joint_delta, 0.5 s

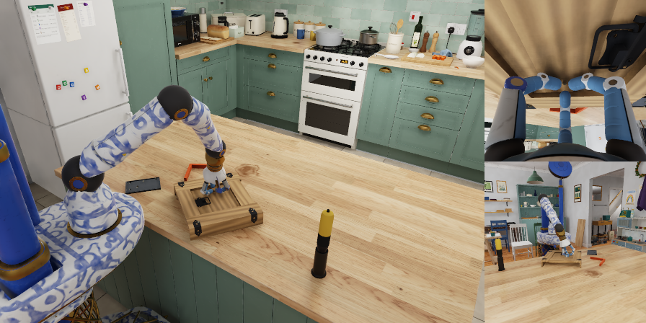R joints 47 50 36 109 -19 23 -117, 531 -77 50, 21 27 -94, -39 91 17, 14, tips 0 -15 133, 13 7 132, -14 8 133. Torso joints 532. Base. Camera -386 -884 868, 71 51 -49, 58 -81 0

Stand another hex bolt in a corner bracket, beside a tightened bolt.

R498503497500498497501499i500500500m500500500
